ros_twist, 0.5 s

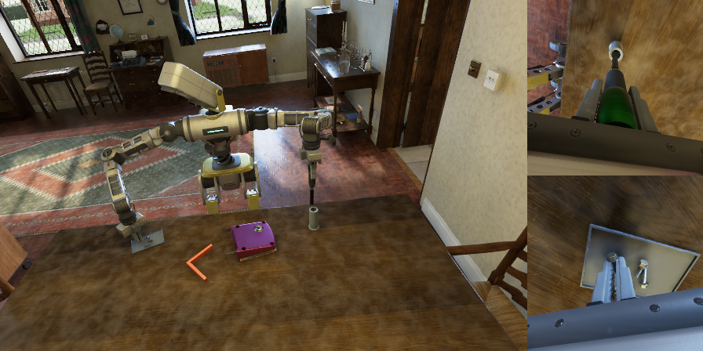R 347 -429 24, 0 0 -100, -71 71 0, 5. L 410 380 305, 0 0 -100, 100 1 0, 35. Base. Camera 1372 162 987, -82 2 -57, 10 99 -11

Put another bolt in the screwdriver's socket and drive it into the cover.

right_twist: {linear: {x: 0.012, y: 0.052, z: 0.053}, angular: {x: 0.10, y: -0.16, z: 0.44}}
right_gripper: {position: 0.000}
left_twist: {linear: {x: -0.001, y: -0.183, z: 0.014}, angular: {x: 0.01, y: -0.01, z: 0.16}}
left_gripper: {position: 0.000}
cmd_vel: {linear: {x: 0.000, y: 0.000}, angular: {z: 0.000}}
